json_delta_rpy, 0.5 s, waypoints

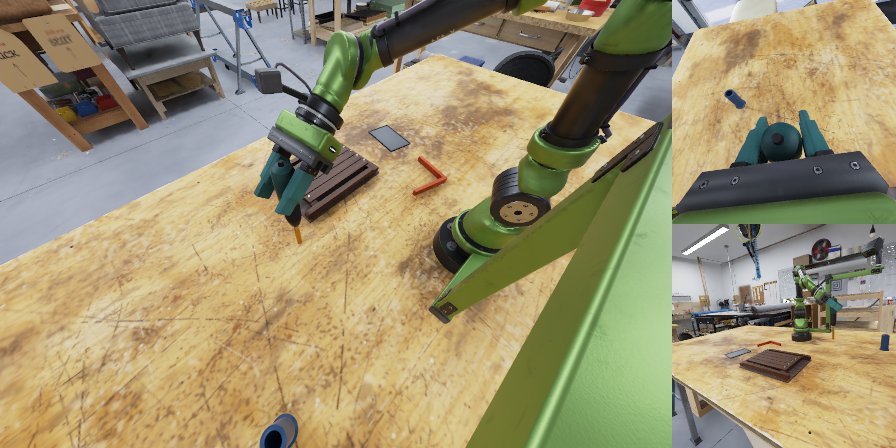R 268 358 271, -6 77 -64, 100 7 -1, 42. Camera 32 450 536, 41 -40 -82, -69 -72 0

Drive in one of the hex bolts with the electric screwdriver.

{"arm": {"position": {"x": 142.1, "y": -125.5, "z": -18.5}, "rotation": {"roll": -0.5, "pitch": 0.2, "yaw": -22.0}, "grip": 0.34}}
